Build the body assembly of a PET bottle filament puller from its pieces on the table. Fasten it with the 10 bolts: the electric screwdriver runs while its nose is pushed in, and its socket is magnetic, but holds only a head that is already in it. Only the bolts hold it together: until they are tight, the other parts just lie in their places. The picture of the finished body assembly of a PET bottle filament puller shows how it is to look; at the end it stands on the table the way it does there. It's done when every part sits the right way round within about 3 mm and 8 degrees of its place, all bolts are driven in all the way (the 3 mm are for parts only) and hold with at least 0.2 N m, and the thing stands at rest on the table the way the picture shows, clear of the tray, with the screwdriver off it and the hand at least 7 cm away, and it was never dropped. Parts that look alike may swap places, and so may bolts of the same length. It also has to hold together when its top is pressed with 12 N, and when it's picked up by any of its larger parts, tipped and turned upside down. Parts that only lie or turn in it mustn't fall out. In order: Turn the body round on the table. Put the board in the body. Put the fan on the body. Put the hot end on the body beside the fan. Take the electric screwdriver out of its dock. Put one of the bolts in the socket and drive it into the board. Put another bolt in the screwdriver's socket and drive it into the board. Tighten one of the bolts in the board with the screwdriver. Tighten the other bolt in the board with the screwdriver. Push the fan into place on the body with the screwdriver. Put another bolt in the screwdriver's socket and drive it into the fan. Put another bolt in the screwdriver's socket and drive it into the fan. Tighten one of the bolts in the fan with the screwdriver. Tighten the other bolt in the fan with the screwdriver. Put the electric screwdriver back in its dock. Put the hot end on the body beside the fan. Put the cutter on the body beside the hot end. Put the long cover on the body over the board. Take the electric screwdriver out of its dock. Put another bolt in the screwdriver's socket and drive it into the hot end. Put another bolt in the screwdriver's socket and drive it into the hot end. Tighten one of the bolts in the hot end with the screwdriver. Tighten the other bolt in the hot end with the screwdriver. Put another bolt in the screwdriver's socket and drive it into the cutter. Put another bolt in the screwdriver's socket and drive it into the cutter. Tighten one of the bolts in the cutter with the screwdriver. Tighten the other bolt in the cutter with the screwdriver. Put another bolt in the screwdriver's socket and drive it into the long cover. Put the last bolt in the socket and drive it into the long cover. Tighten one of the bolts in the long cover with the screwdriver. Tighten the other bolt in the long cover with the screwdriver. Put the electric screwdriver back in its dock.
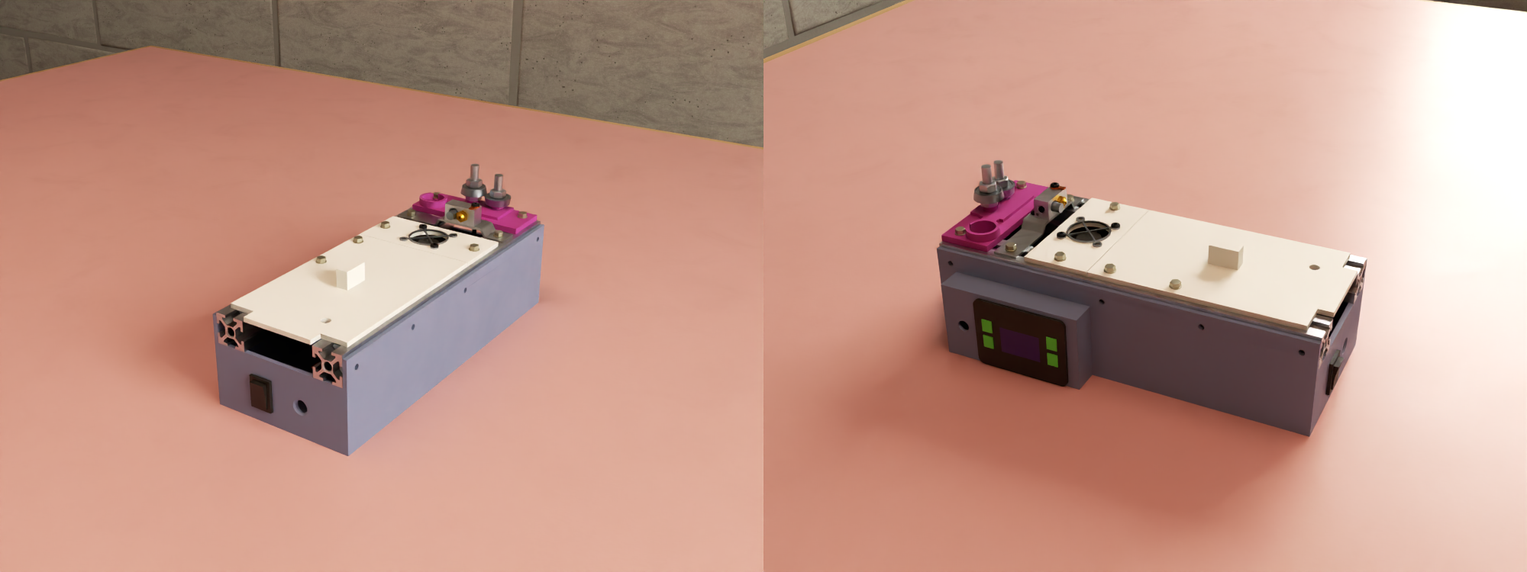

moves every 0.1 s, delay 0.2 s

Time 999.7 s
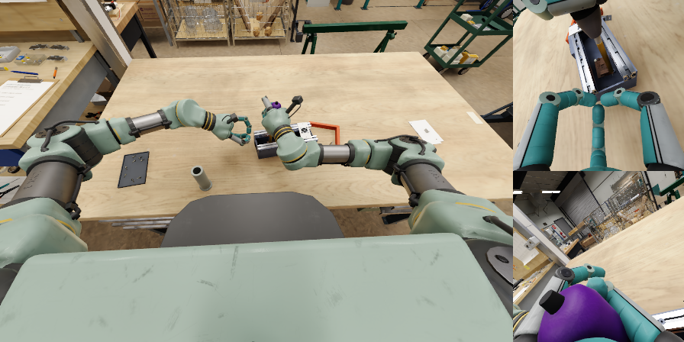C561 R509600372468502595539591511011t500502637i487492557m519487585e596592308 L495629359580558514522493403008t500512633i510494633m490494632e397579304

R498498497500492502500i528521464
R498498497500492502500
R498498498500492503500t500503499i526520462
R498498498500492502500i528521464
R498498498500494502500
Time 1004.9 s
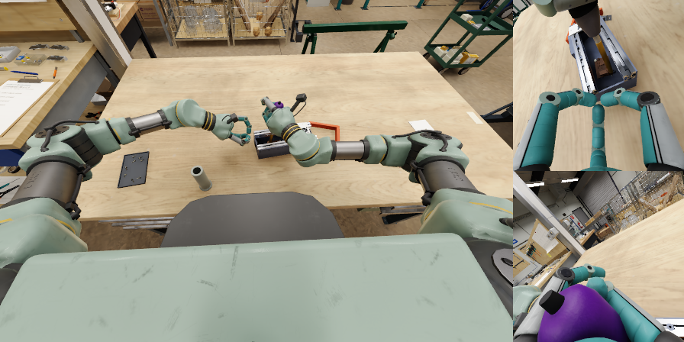C561 R507600371450500587532593519011t500503636i487492557m519487585e604586306 L495629359580558514522493403008t500512633i510494633m490494632e397579304

hold
Ri526520462
Ri528521464
hold
Ri526520462
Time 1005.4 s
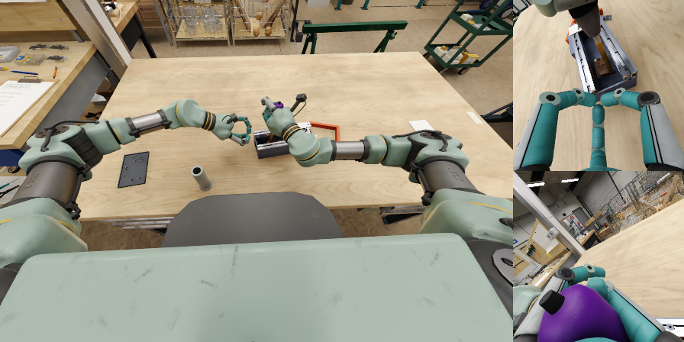C561 R507600371450500587532593519011t500503636i487492557m519487585e604586306 L495629359580558514522493403008t500512633i510494633m490494632e397579304

Ri528521464
hold
R500498499i526520462
Ri528521464
hold
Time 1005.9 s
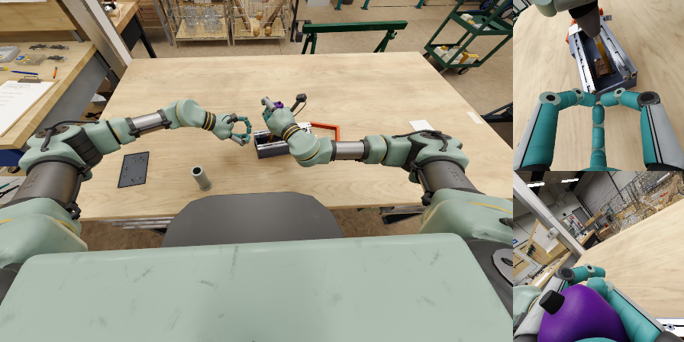C561 R507600371450500587532593519011t500503636i487492557m519487585e604586306 L495629359580558514522493403008t500512633i510494633m490494632e397579304

Ri526521462
Ri528521464
hold
Ri526521462
Ri528521464
